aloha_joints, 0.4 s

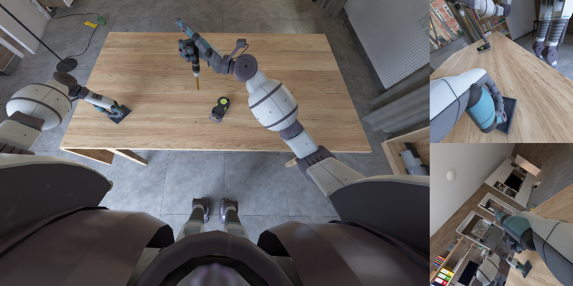R joints 38 22 -39 109 96 -36 40, 558 167 1154, -42 90 6, 91 42 -1, 0, tips 84 117 98, 32 53 86, 7 50 81. L joints 36 57 -31 57 104 -87 -101, 528 601 772, -13 -6 -99, -12 99 -4, 0, tips 24 -49 132, 28 -65 135, 9 -55 83. Torso joints 551. Base. Camera 108 3 1504, 36 2 -93, 6 -100 0
[0.632, 0.997, -0.547, 0.998, 1.813, -1.516, -1.765, 0.00, 0.024, -0.049, 0.132, 0.028, -0.065, 0.135, 0.009, -0.055, 0.083, 0.660, 0.392, -0.685, 1.899, 1.679, -0.631, 0.695, 0.00, 0.084, 0.117, 0.098, 0.032, 0.053, 0.086, 0.007, 0.050, 0.081, 0.551, 0.000, 0.000, 0.000]

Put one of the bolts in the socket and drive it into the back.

[0.636, 0.992, -0.548, 0.994, 1.817, -1.525, -1.742, 0.00, 0.025, -0.052, 0.131, 0.028, -0.063, 0.134, 0.009, -0.055, 0.083, 0.663, 0.394, -0.687, 1.900, 1.674, -0.632, 0.698, 0.00, 0.084, 0.118, 0.099, 0.032, 0.053, 0.083, 0.007, 0.051, 0.077, 0.551, 0.000, 0.000, 0.000]
